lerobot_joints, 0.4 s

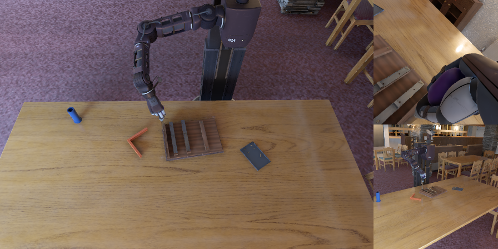R joints 62 81 -75 82 117 -48 -33, 469 -409 217, -7 18 -98, 92 39 1, 21, tips 13 22 105, 19 54 105, 6 57 104, -8 36 47, -18 35 43. Torso joints 729. Base. Camera 1132 -330 1180, -52 4 -85, 4 100 2
{"j1.pos": 61.6, "j2.pos": 80.9, "j3.pos": -74.5, "j4.pos": 82.3, "j5.pos": 117.0, "j6.pos": -48.0, "j7.pos": -32.8, "grip.pos": 26, "thumb_x.pos": 12.6, "thumb_y.pos": 21.5, "thumb_z.pos": 104.7, "index_x.pos": 19.0, "index_y.pos": 53.6, "index_z.pos": 104.9, "middle_x.pos": 5.5, "middle_y.pos": 57.1, "middle_z.pos": 104.3, "ring_x.pos": -8.2, "ring_y.pos": 36.2, "ring_z.pos": 46.9, "little_x.pos": -18.4, "little_y.pos": 35.3, "little_z.pos": 42.7, "t1.pos": 728.6, "forward.pos": 0.0, "left.pos": 0.0, "turn_left.pos": 0.0}

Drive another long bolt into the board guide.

{"j1.pos": 61.7, "j2.pos": 81.0, "j3.pos": -74.5, "j4.pos": 82.4, "j5.pos": 117.0, "j6.pos": -48.1, "j7.pos": -32.7, "grip.pos": 8, "thumb_x.pos": 13.2, "thumb_y.pos": 39.5, "thumb_z.pos": 99.7, "index_x.pos": 18.3, "index_y.pos": 48.7, "index_z.pos": 103.5, "middle_x.pos": 5.3, "middle_y.pos": 45.1, "middle_z.pos": 99.3, "ring_x.pos": -8.3, "ring_y.pos": 35.6, "ring_z.pos": 47.2, "little_x.pos": -17.9, "little_y.pos": 34.5, "little_z.pos": 42.6, "t1.pos": 728.7, "forward.pos": 0.0, "left.pos": 0.1, "turn_left.pos": 0.0}
